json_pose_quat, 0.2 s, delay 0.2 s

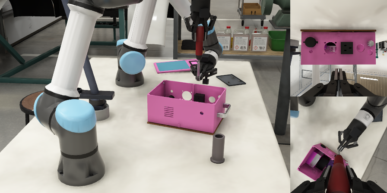R 413 153 319, 0 1 -100, 94 35 0, 37. L 420 177 131, -25 -95 -18, 97 -26 0, 2. Camera 427 -1422 690, -14 91 -38, 99 15 -2
{"right": {"position": [0.413, 0.153, 0.319], "rotation": [0.004, -0.568, -0.823, -0.005], "gripper": 0.037}, "left": {"position": [0.420, 0.177, 0.131], "rotation": [0.391, 0.609, 0.469, -0.507], "gripper": 0.002}}

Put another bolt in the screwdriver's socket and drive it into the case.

{"right": {"position": [0.413, 0.153, 0.320], "rotation": [0.002, -0.568, -0.823, -0.003], "gripper": 0.027}, "left": {"rotation": [0.394, 0.609, 0.466, -0.507], "gripper": 0.016}}
